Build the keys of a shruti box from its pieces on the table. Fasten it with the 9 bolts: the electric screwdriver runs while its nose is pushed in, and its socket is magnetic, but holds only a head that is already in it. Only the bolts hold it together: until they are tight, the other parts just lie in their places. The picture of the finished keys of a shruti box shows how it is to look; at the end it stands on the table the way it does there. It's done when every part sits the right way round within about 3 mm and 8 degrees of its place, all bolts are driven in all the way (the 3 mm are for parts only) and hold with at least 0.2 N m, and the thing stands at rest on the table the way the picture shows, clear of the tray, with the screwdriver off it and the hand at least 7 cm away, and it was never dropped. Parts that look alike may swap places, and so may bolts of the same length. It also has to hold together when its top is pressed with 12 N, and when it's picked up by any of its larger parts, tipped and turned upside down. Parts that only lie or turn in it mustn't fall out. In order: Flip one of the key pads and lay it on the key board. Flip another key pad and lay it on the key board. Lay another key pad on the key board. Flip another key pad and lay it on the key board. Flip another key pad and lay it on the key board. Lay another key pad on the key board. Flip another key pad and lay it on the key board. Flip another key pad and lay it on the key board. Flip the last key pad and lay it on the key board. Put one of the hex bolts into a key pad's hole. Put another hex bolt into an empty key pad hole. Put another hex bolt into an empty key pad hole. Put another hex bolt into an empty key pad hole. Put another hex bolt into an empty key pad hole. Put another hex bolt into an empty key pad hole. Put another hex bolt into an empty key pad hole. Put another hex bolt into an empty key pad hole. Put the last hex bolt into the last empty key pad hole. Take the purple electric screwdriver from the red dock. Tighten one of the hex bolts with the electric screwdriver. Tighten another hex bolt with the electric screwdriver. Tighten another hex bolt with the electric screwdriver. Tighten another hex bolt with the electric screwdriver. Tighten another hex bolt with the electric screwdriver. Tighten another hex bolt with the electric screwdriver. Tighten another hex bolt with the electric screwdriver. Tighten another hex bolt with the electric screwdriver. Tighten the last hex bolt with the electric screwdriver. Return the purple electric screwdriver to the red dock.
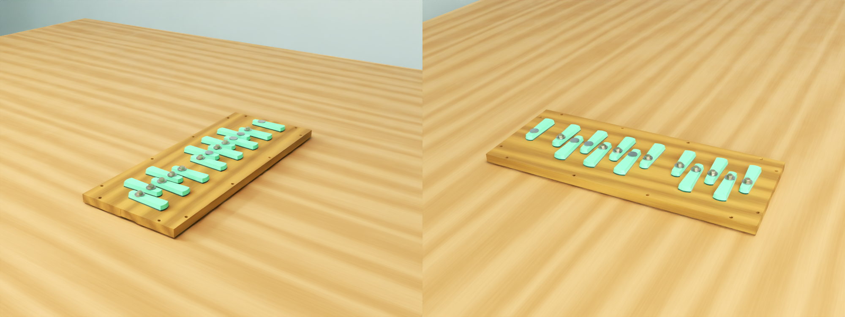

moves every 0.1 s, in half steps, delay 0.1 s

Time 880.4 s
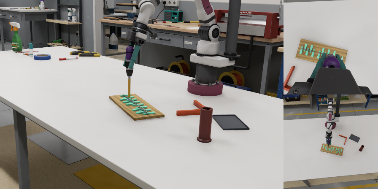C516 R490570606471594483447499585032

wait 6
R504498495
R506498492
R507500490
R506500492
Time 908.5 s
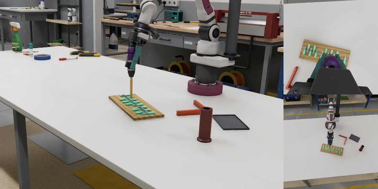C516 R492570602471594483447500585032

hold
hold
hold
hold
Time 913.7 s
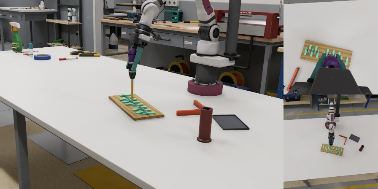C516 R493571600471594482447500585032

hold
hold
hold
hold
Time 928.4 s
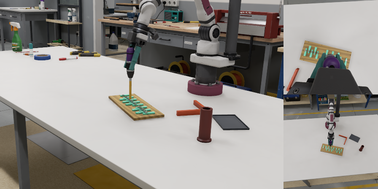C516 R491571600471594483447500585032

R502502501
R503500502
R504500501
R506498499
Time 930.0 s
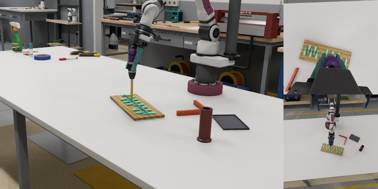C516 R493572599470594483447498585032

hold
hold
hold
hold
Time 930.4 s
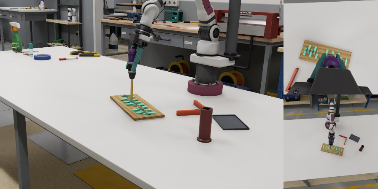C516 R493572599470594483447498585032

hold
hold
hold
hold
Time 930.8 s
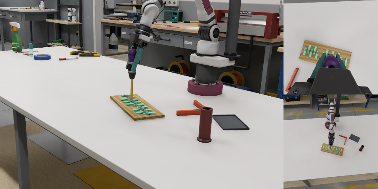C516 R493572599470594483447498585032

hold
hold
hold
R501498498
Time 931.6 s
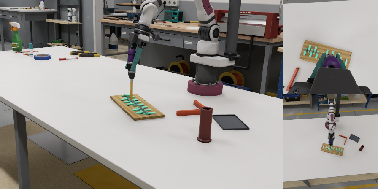C516 R492571599472594483447500585032

R508498499
hold
hold
R503500500
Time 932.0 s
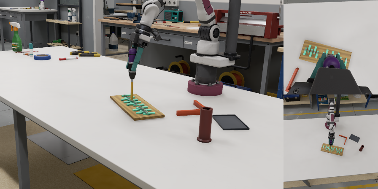C516 R493571600470594483447498585032

hold
R502500501
hold
hold
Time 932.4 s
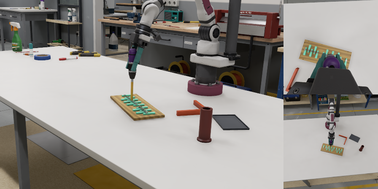C516 R493571600470594483447499585032

hold
hold
hold
hold
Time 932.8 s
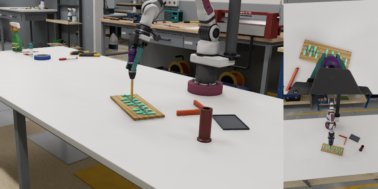C516 R493571600470594483447499585032

hold
hold
hold
hold
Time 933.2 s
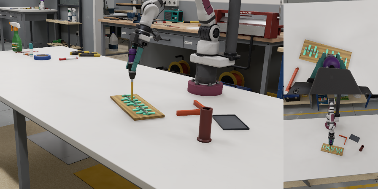C516 R493571600470594483447499585032

hold
hold
hold
hold
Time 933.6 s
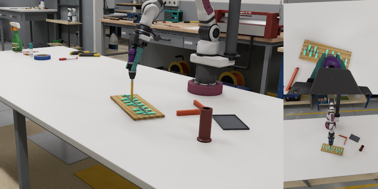C516 R493571600470594483447499585032

hold
hold
hold
R497498500
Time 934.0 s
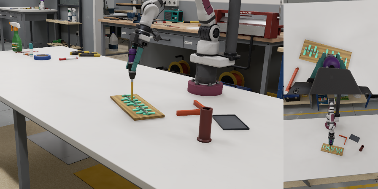C516 R493571600470594483447499585032

R496496502
R500496500
R505498496
hold
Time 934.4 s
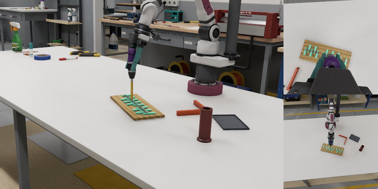C516 R492571600471594483447500585032

R504498498
R503500500
hold
R501502498
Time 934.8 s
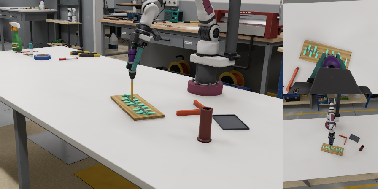C516 R493571600470594483447499585032

hold
R504500498
hold
R503500500
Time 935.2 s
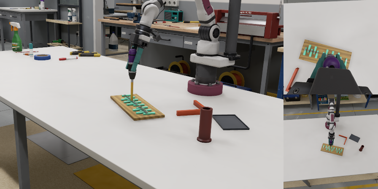C516 R493572600470594483447499585032

hold
hold
hold
hold
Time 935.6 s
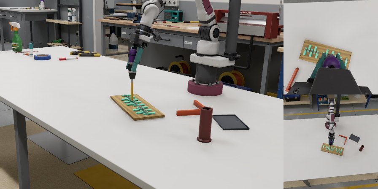C516 R493572600470594483447498585032

hold
hold
hold
hold
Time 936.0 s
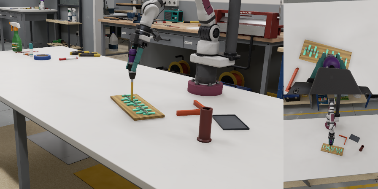C516 R493572600470594483447498585032

hold
hold
hold
hold
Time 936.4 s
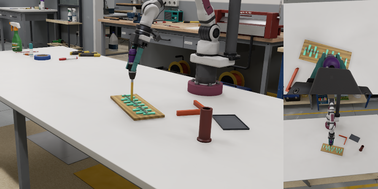C516 R493572600470594483447498585032

hold
R498498499
R494498501
R500496500
R506496499
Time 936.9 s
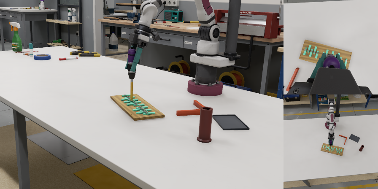C516 R492572600472594483447500585032

R508496499
R506498499
hold
hold
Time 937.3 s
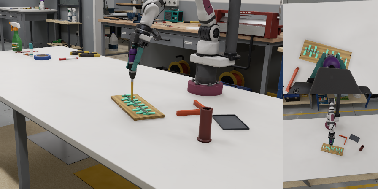C516 R493571600470594483447498585032

hold
R502502497
hold
hold
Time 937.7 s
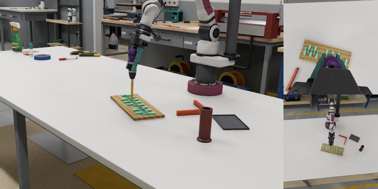C516 R493571599470594483447498585032

hold
hold
hold
hold
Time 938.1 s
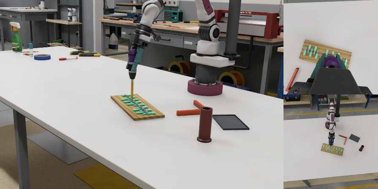C516 R493572599470594483447498585032

hold
hold
hold
hold
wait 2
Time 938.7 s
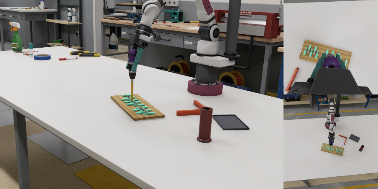C516 R493572599470594483447498585032

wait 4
R500498500
R497496500
R496496499
R501496498
R507498500
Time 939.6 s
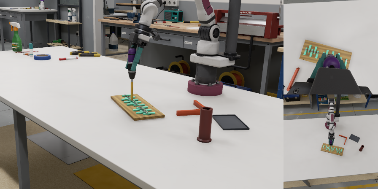C516 R492571599472594483447500585032

R507498500
R503500500
hold
R502502501
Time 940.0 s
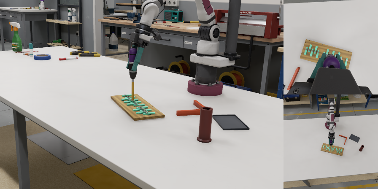C516 R493571599471594483447500585032

R502504501
hold
R500504500
hold
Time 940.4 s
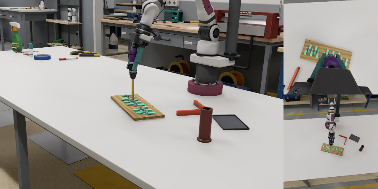C516 R493571599471594483447500585032

hold
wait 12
R500502500
R497494500
R496484499
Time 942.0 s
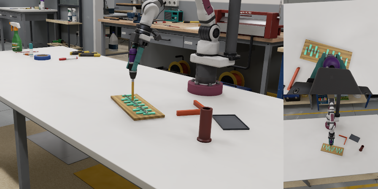C516 R493571599471594483447500585032

R499484494
R507490490
R508494489
R509496492
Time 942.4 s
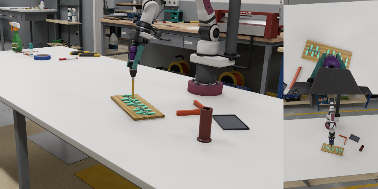C516 R494569598471594483447500585032

R508498493
hold
hold
hold
hold
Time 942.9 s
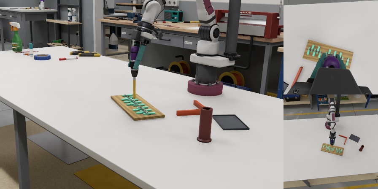C516 R495569597471594483447500585032

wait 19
R499504504
R498508509
R499508512
R497504510
R497500508
